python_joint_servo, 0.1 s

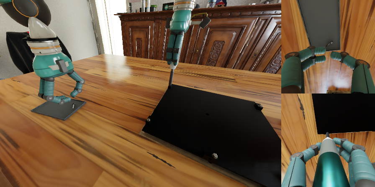R joints 90 46 -58 75 82 -96 -101, 579 -161 903, -2 1 -100, -84 54 2, 23, tips 0 -22 145, 12 19 146, -12 18 146. L joints 118 57 -125 101 -76 47 27, 484 212 804, 0 0 -100, 87 -49 0, 10, tips 0 14 130, 12 -13 130, -12 -13 130. Torso joints 443. Base. Camera 193 -6 1003, 84 -6 -54, -7 -100 0
right.servo_j([1.569, 0.795, -1.014, 1.300, 1.425, -1.680, -1.769])
right.gripper.move(0.023)
right.move_thumb(0.000, -0.022, 0.145)
right.move_index(0.012, 0.019, 0.146)
right.move_middle(-0.012, 0.018, 0.146)
left.servo_j([2.060, 0.993, -2.188, 1.763, -1.325, 0.816, 0.467])
left.gripper.move(0.010)
left.move_thumb(0.000, 0.014, 0.130)
left.move_index(0.012, -0.013, 0.130)
left.move_middle(-0.012, -0.013, 0.130)
torso.move(0.443)
base.move(0.000, 0.000, 0.000)

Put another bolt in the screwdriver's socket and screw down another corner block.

right.servo_j([1.541, 0.782, -0.970, 1.303, 1.391, -1.700, -1.770])
right.gripper.move(0.008)
right.move_thumb(0.000, 0.001, 0.135)
right.move_index(0.012, -0.001, 0.138)
right.move_middle(-0.012, 0.002, 0.141)
left.servo_j([2.062, 0.994, -2.188, 1.764, -1.325, 0.817, 0.468])
left.move_middle(-0.012, -0.013, 0.131)
